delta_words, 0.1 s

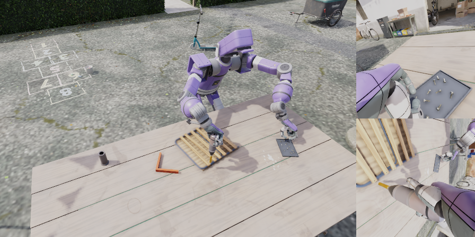R 185 857 768, 10 65 -75, 80 40 45, 0, tips 70 93 79, 21 45 91, 5 41 77, -13 44 52. L 689 1033 1009, -10 95 -29, -94 0 35, 5, tips 18 -33 107, 18 -61 108, 7 -44 74, -10 -40 66. Base. Camera 1063, -1 64 76, 100 1 0

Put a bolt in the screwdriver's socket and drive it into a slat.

R up 1 away 1 tipaway 0t495502502i500498493m500501494r501502498 L right 0 open 1t500500500i500500500m500500500r500500500
